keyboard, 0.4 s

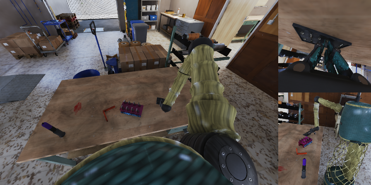R 261 824 633, 11 64 76, -99 0 15, 11. Base. Head -27 47. Camera 1617, 0 73 68, 100 0 0

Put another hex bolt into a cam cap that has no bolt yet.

> r1 x4
